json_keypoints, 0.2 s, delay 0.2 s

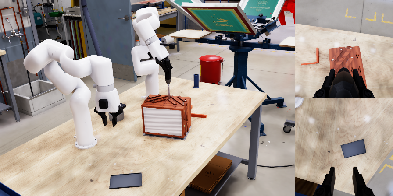R 400 -451 290, 0 0 -100, 92 40 0, 34. L 389 40 397, 50 8 -86, 16 -99 0, 34. Camera 1299 -1315 907, -57 73 -39, 80 59 -7
{"right": {"points": [400.3, -450.6, 410.0, 375.0, -461.6, 290.1, 424.9, -440.1, 289.9]}, "left": {"points": [328.3, 29.6, 500.5, 393.0, 12.7, 397.2, 384.3, 66.3, 397.2]}}

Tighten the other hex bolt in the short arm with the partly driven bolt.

{"left": {"points": [328.1, 30.4, 492.7, 389.7, 30.5, 389.3, 386.5, 50.3, 389.3]}}
